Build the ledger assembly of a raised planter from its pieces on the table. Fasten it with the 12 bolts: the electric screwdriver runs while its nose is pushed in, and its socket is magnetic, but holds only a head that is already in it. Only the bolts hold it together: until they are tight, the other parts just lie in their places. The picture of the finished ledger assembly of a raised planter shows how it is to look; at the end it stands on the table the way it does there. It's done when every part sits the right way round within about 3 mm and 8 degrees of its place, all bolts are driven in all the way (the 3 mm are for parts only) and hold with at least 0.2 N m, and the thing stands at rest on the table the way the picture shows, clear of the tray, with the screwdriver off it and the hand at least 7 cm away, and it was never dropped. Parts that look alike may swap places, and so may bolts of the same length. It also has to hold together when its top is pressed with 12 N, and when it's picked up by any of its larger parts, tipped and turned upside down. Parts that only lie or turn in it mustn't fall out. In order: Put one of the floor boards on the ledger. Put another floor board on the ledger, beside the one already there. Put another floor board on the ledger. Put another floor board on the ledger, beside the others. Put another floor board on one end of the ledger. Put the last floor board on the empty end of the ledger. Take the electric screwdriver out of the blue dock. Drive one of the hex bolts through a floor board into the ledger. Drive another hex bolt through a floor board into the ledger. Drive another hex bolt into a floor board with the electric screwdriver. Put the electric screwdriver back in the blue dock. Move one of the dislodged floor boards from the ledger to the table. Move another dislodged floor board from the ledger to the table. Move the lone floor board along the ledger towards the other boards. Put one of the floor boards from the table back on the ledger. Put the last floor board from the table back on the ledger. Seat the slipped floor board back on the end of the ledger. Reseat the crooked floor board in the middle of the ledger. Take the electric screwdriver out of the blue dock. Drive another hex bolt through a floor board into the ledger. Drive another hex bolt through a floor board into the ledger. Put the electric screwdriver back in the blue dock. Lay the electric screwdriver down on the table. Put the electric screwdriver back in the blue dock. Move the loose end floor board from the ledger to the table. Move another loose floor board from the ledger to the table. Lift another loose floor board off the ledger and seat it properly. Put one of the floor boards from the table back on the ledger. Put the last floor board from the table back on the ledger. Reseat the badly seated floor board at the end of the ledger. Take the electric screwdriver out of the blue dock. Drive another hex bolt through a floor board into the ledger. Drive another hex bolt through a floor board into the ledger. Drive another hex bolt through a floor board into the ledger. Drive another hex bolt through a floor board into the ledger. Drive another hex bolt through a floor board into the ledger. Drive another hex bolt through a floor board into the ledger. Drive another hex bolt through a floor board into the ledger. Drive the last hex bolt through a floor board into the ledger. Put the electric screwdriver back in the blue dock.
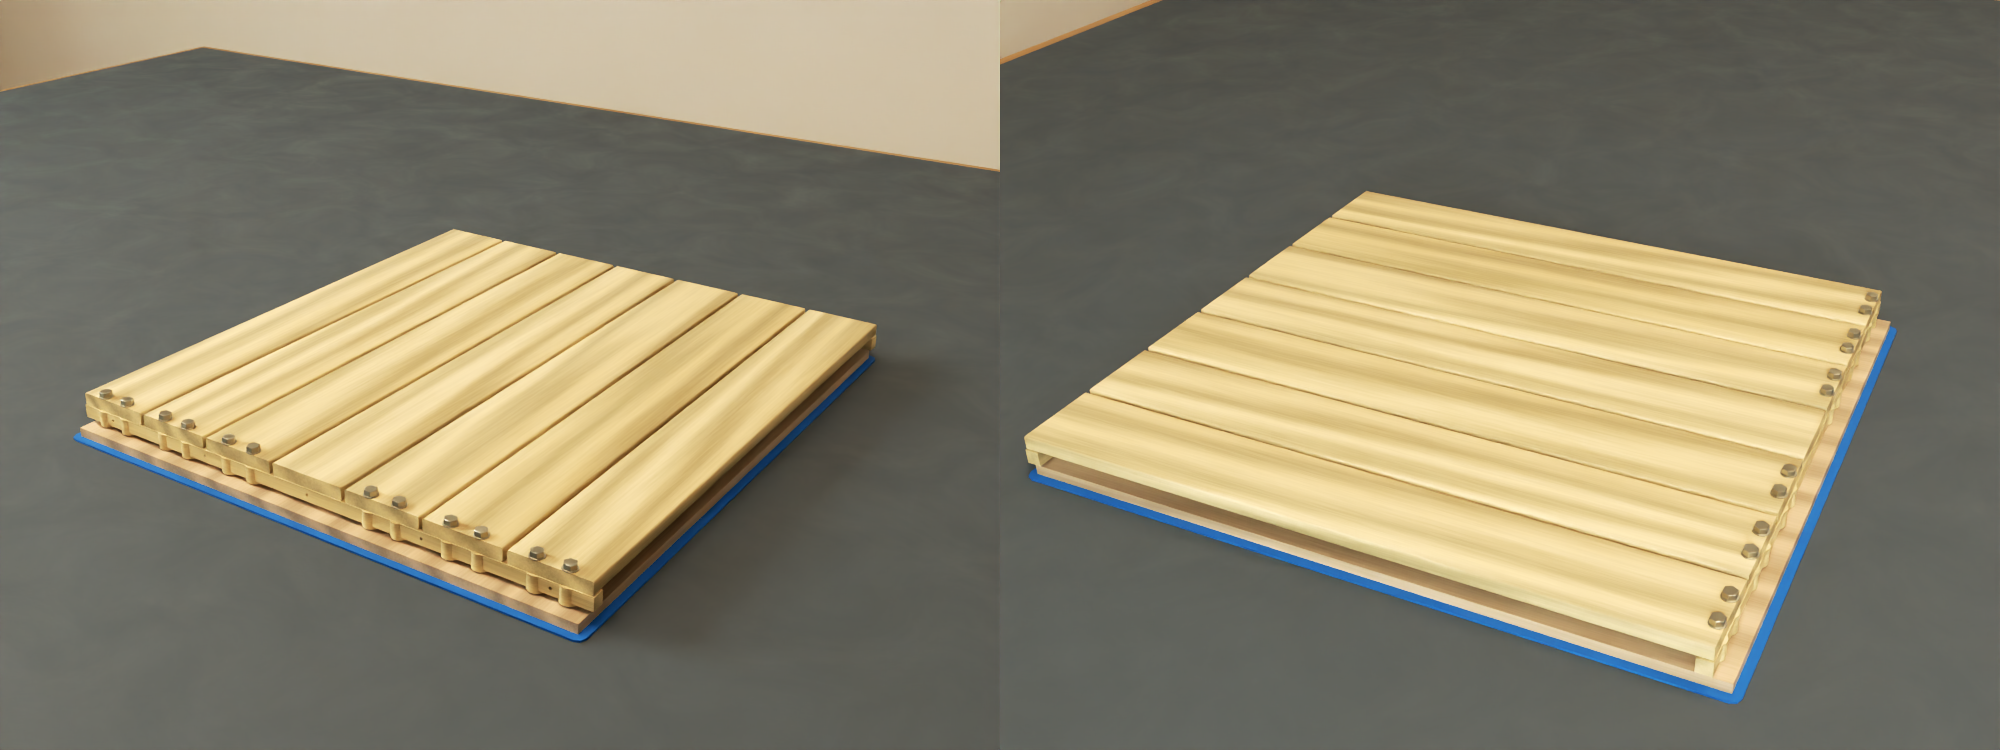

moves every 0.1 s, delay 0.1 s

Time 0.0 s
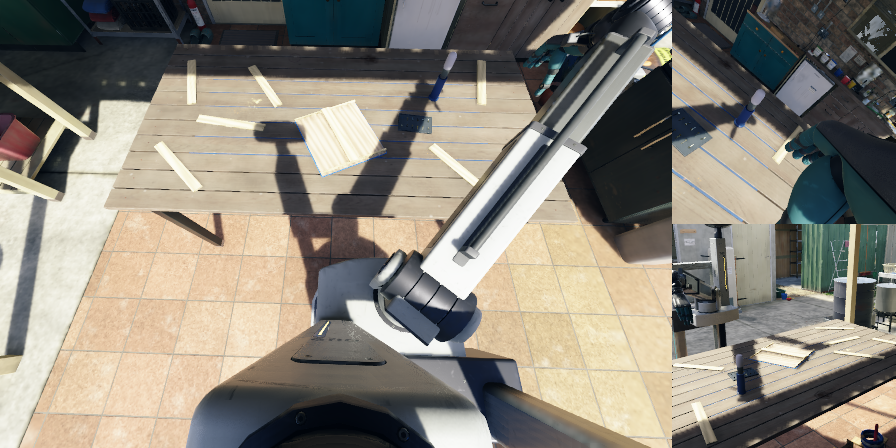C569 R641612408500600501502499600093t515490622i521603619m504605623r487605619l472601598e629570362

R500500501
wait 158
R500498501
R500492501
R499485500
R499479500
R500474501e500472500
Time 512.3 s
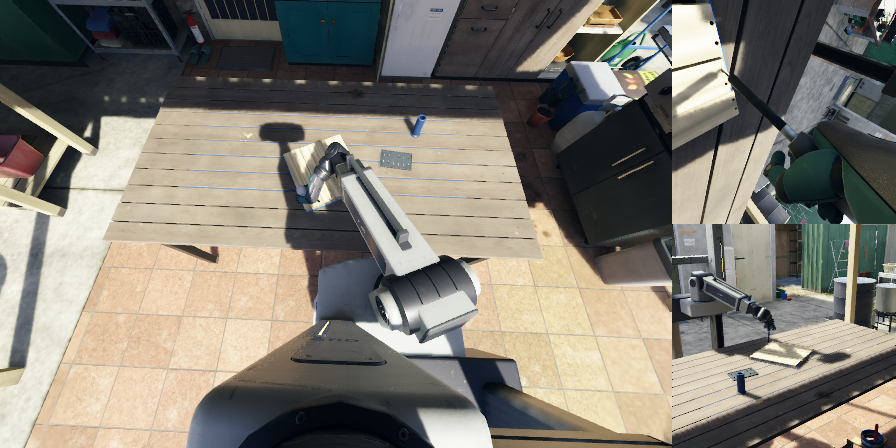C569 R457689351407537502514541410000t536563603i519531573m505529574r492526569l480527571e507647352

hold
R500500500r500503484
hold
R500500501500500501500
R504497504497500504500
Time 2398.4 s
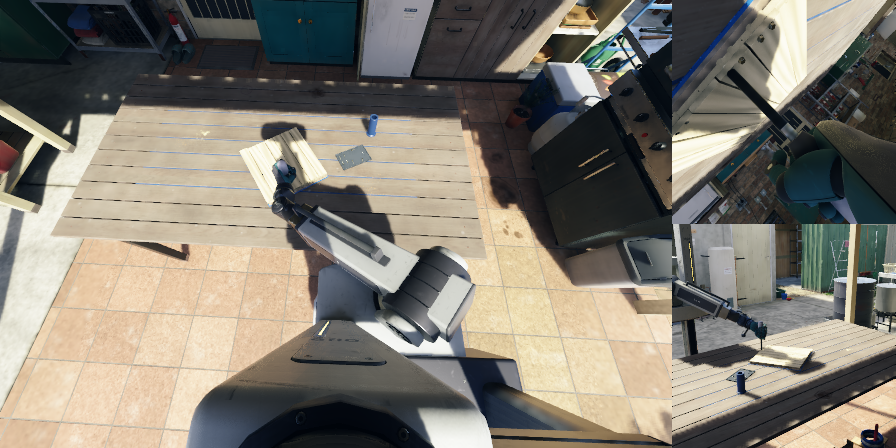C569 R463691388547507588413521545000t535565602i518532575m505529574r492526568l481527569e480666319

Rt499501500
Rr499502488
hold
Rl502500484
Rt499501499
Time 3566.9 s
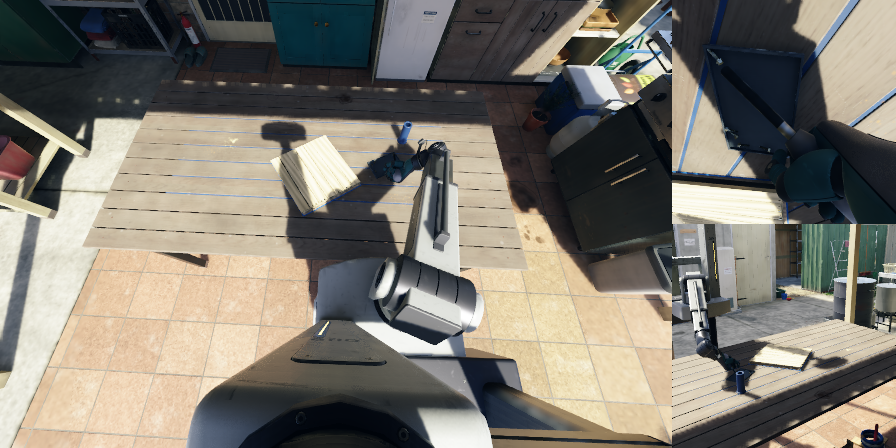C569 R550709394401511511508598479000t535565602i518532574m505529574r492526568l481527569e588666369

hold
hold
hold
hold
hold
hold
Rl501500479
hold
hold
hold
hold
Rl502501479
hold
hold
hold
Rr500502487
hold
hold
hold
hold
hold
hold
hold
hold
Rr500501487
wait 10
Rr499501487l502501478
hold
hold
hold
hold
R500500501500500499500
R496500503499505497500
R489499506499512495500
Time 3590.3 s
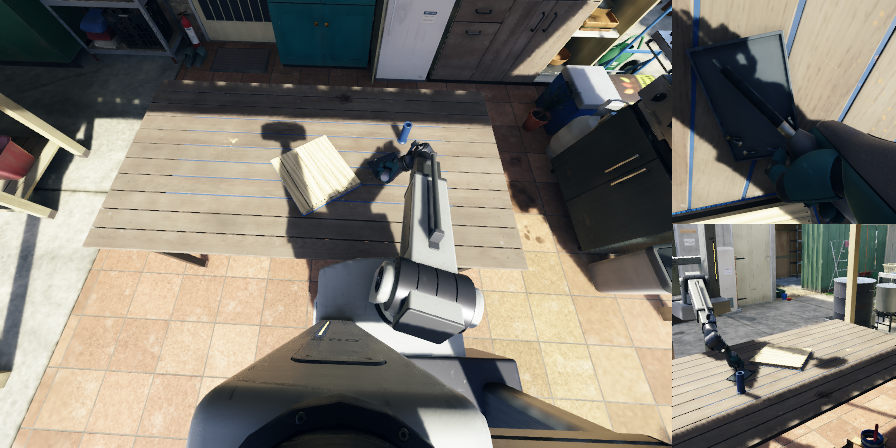C569 R542711397410526536516595472000t535565602i518532574m505529574r492526568l480527569e575661361

R495489501496503501500t500502499
R489482501494505503500
R482478500492507505500
R476477498490509507500t499502499
R472477497489510507500
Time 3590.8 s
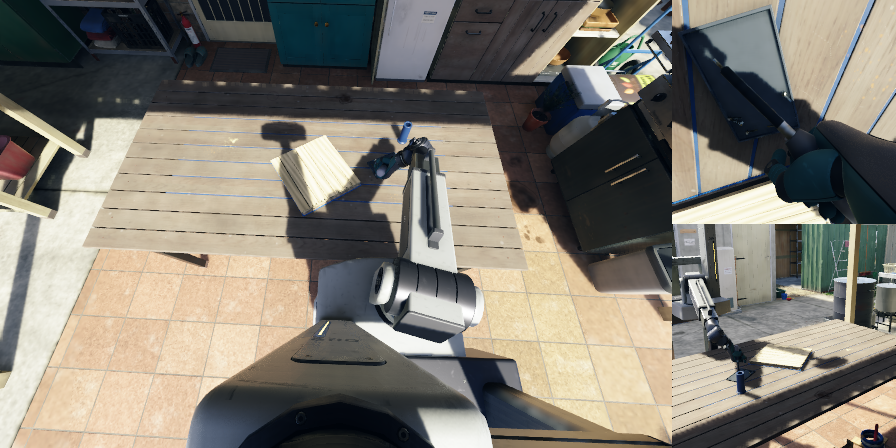C569 R535701397413524542506591459000t536565601i518532574m505529574r492526568l480527569e569654361

R470479496488510507500
R470481495488510508500
R471482495488510508500
R471484495488510508500
R473487496489510508500
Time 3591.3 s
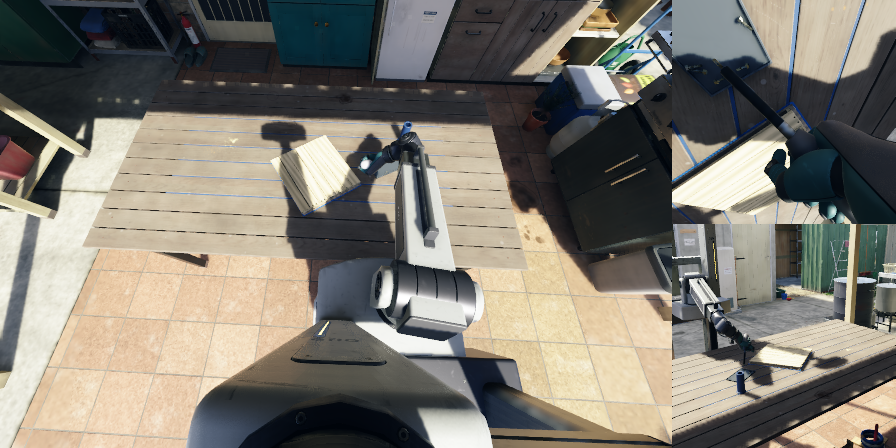C569 R518691394419524554484579441000t536565601i518532574m505529574r492526568l480527569e558648358

R475489496488510508500
R476490495488510508500
R478490495489510507500t498502499
R479492495489510507500
R481494495488510508500
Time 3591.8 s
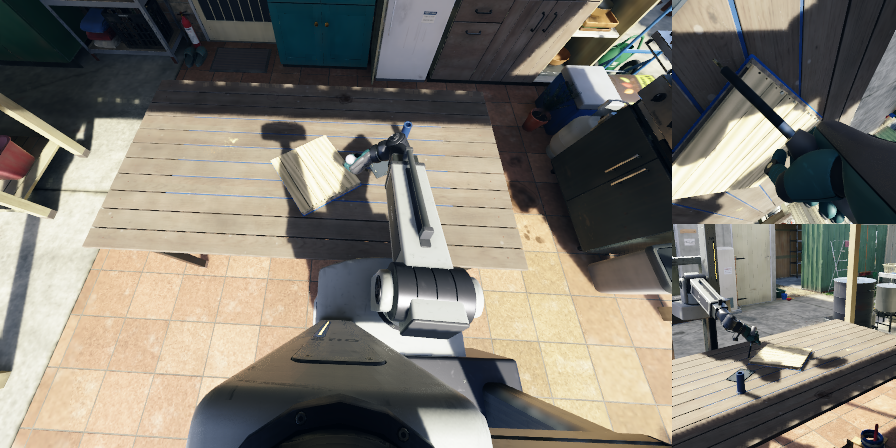C569 R505686392428525564461561431000t535565601i518532574m505529574r492526568l480527569e549646354

R485497495488510508500
R490500497488510508500r500501487
R493503499489510507500
R496505502490509506500
R499504502493506504500
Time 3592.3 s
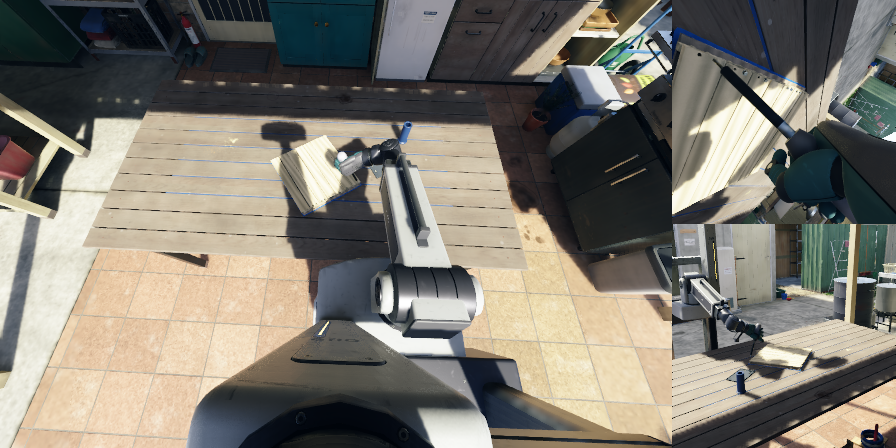C569 R500687391437530571441540430000t535565601i518532574m505529574r492526568l480527569e546649351

hold
hold
hold
hold
hold
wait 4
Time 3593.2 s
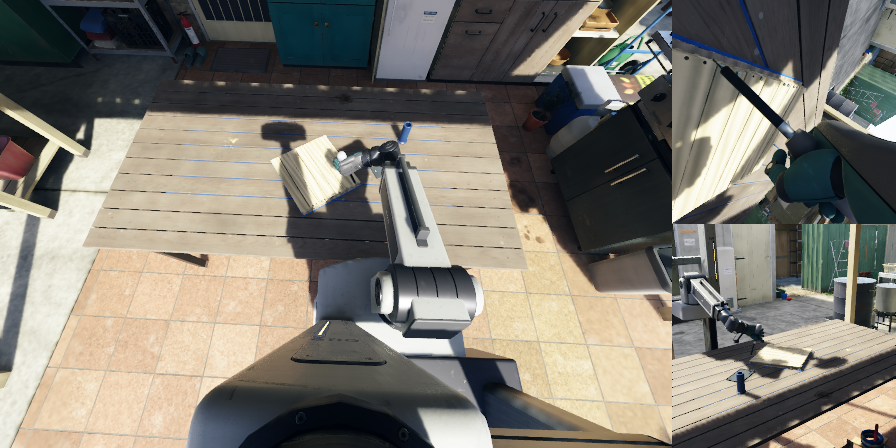C569 R500687391437531572439537430000t535565601i518532574m505529574r492526568l480527569e546649351

hold
hold
R500500502
R499502503t499502499
R499503504
R499503504
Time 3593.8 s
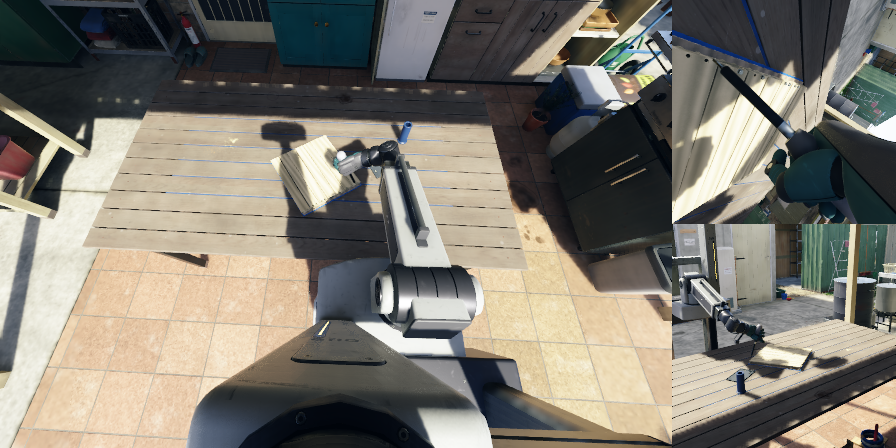C569 R499688392437531572439537430000t535565601i518532574m505529574r492526568l481527569e545650352

R499502504
R500502502
hold
hold
R500500500l501500479
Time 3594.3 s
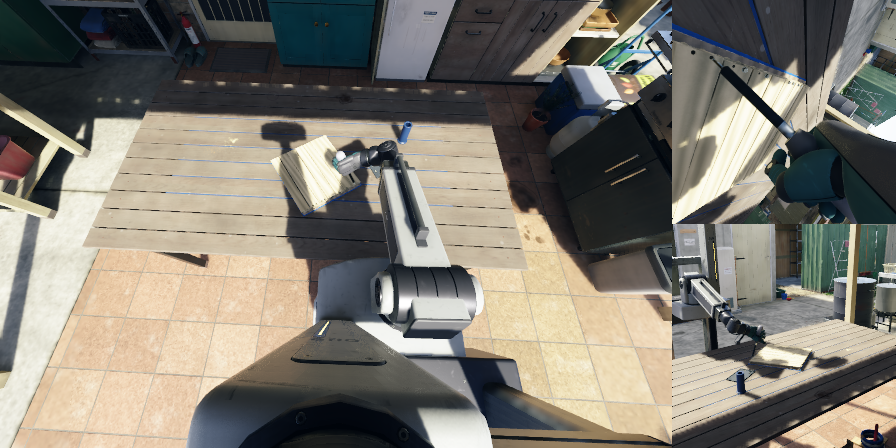C569 R499689393437531572439537430000t535565601i518532574m505529574r492526568l481527569e545651353

hold
R500501500
Rt499503499
R500501500l502501479
R500501500
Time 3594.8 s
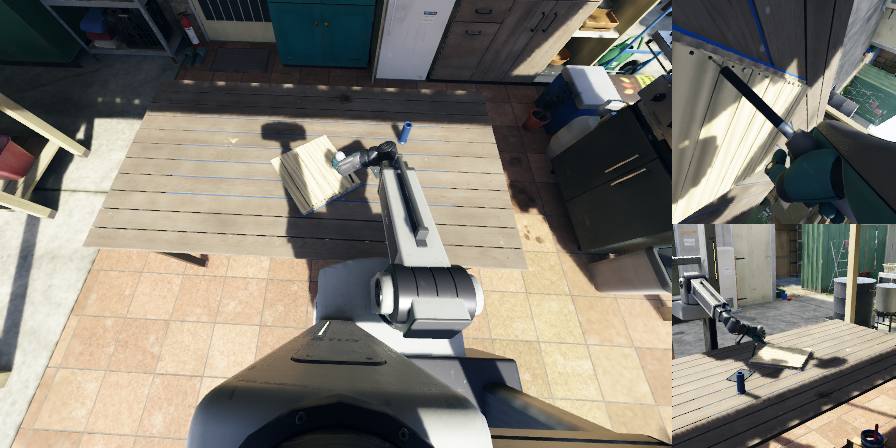C569 R498690393438531572439537430000t536565602i518532574m505529574r492526568l480527569e545651353

R501500501
hold
hold
R501500500
hold
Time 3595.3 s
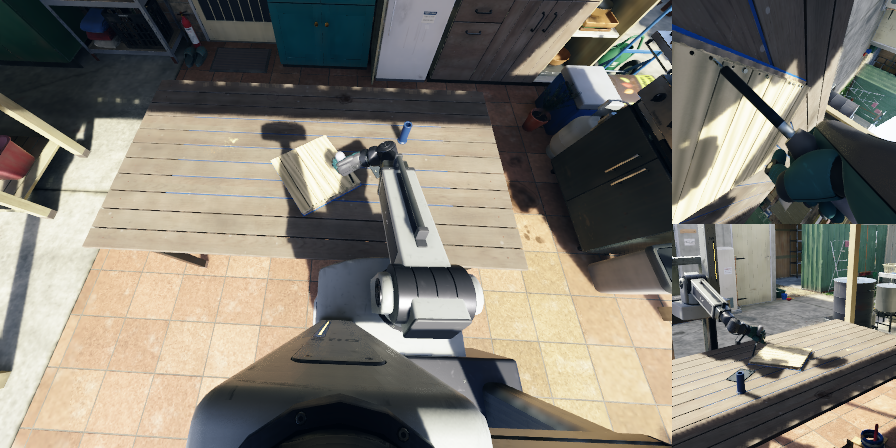C569 R498690393438531572439537430000t536565602i518532574m505529574r492526568l481527569e545651353

hold
hold
R501499500
R501498500
Rt499502498
hold
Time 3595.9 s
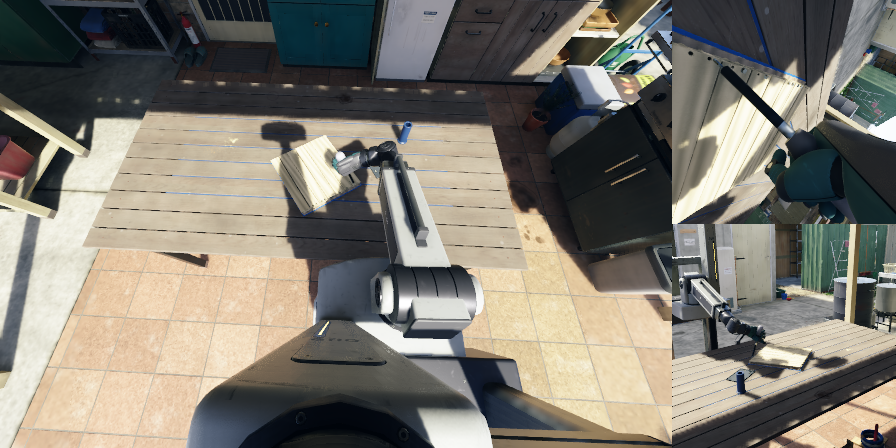C569 R498689392438531572439537430000t536566601i518532574m505529574r492526568l481527569e545651353

Rr499501488
Rt498502499
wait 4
Rr500501488
hold
hold
Rt499501500
hold
hold
R502500501
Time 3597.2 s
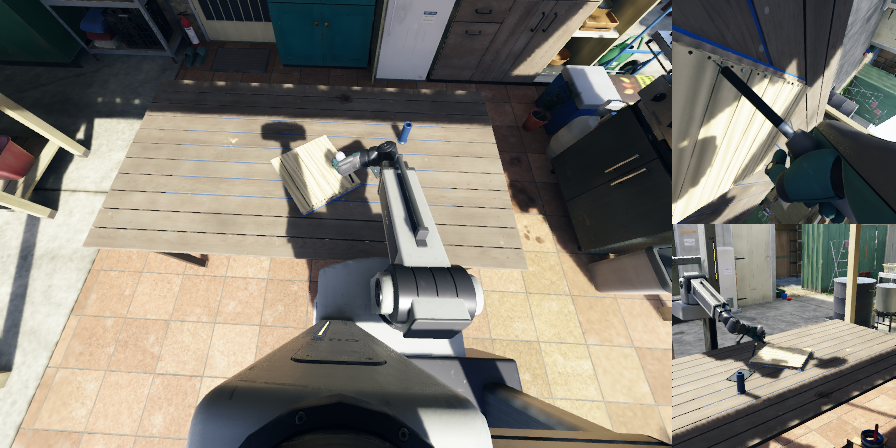C569 R498689392437531572439537430000t535565602i518532574m505529574r492526568l480527569e545651353

R504500502
R504500502t499502499
hold
R501500501
R501501500l502500478
hold
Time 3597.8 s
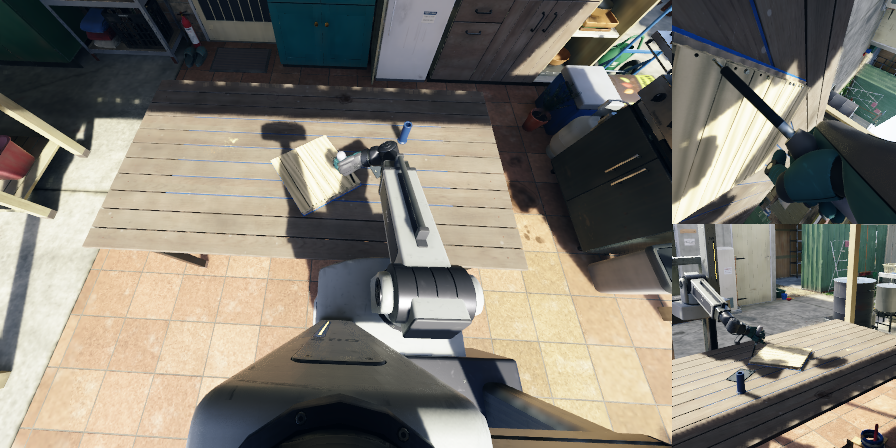C569 R499690393437531572439537430000t535565602i518532574m505529574r492526568l480527569e546651353

hold
R500500501
hold
R499500501
hold
R504497500500500503500
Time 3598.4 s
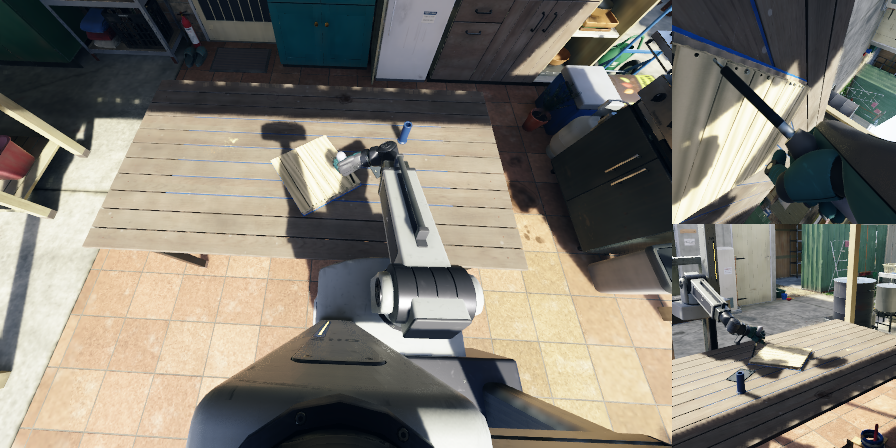C569 R499690393438531572439537430000t535565602i518532574m505529574r492526568l480527569e545652353

R512492500501500510500
R517490499502500515500
R518491498502500516500
R517493498503500515500l502501479
R518495498503500514500
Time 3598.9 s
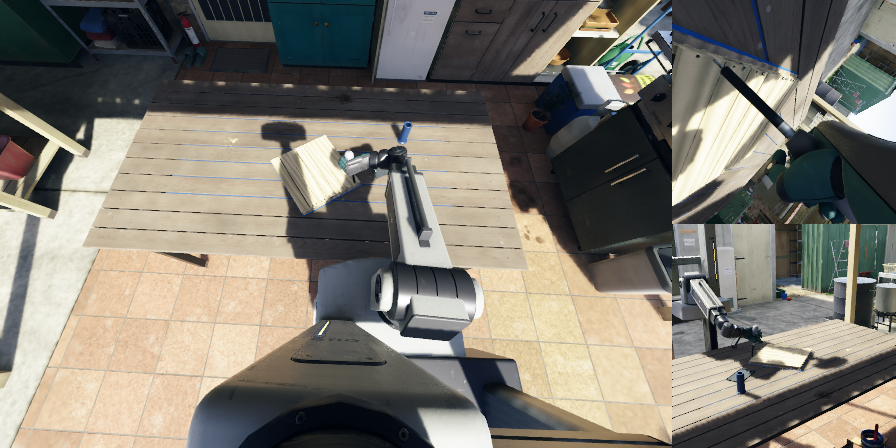C569 R506685392433515572432525431000t535565602i518532574m505529574r492526568l480527569e556658352

R514497499502500510500
R506500499500500505500t499503499
Rr500502488
R500500502
hold
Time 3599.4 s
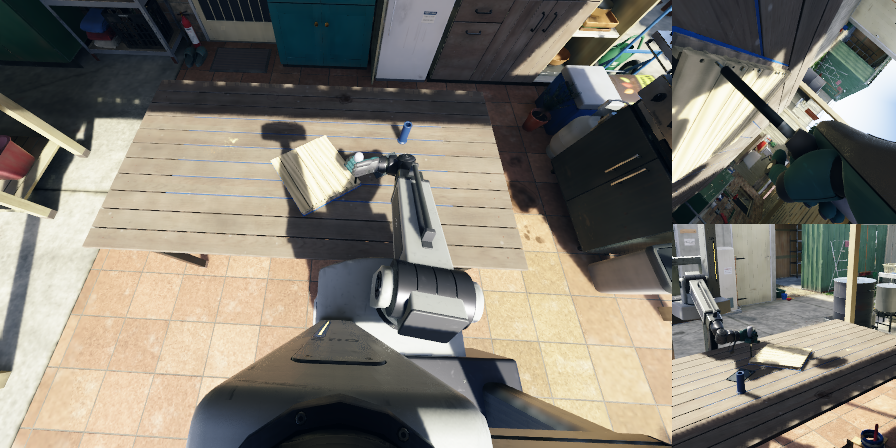C569 R510684391432504573429518432000t536565602i518532574m505529574r492526568l481527569e559662352

R501500502
hold
R500500501t499502498
R500500501
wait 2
Rr500501487
